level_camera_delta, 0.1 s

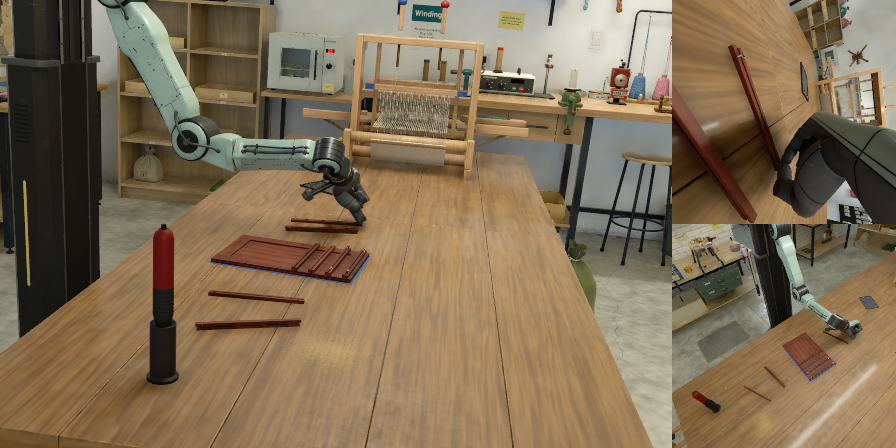R 107 552 1966, 59 80 10, -16 -1 99, 0, tips 23 47 128, 25 67 130, 8 53 82, -13 49 72. Base. Camera 566, 2 28 96, 100 -7 0

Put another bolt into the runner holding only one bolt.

R500500500t500501499i500499499m500500500r500500500 B500500500
